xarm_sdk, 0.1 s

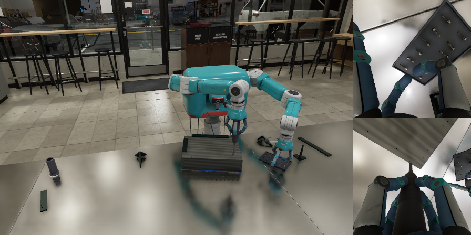R 584 -75 239, -1 2 -100, 47 88 1, 24, tips 0 -18 122, 15 0 123, 0 20 122, -23 0 122. L 597 189 45, 0 1 -100, -86 -52 0, 7, tips 0 10 111, 94 0 111, 0 -10 111, -96 0 109. Base. Camera 1478 -489 793, -88 13 -45, 16 99 -3
right.set_servo_cartesian([584.1, -75.5, 238.5, 179.3, -1.2, 152.0])
right.set_gripper_position(162)
right.move_thumb(0.0, -17.9, 122.2)
right.move_index(14.9, 0.0, 122.7)
right.move_middle(0.0, 19.5, 122.2)
right.move_ring(-22.8, 0.0, 122.1)
left.set_servo_cartesian([597.5, 188.5, 45.0, -179.9, 0.4, -58.9])
left.set_gripper_position(46)
left.move_thumb(0.0, 10.3, 111.1)
left.move_index(93.7, 0.0, 110.8)
left.move_middle(0.0, -9.9, 111.1)
left.move_ring(-95.9, 0.0, 108.9)
base.move(0.0, 0.0, 0.0)

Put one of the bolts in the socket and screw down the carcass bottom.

right.set_servo_cartesian([583.6, -75.8, 239.8, 179.3, -1.2, 152.0])
right.set_gripper_position(61)
right.move_thumb(-2.0, 5.0, 108.2)
right.move_index(-2.0, 5.0, 113.7)
right.move_middle(-9.0, -16.5, 95.2)
right.move_ring(15.2, 6.0, 92.1)
left.set_servo_cartesian([597.4, 188.5, 45.1, -179.9, 0.3, -58.9])
left.set_gripper_position(47)
left.move_thumb(0.0, 10.5, 111.7)
left.move_index(97.0, 0.0, 107.6)
left.move_middle(0.0, -10.4, 111.4)
left.move_ring(-96.6, 0.0, 108.5)
base.move(0.2, 0.0, 0.0)
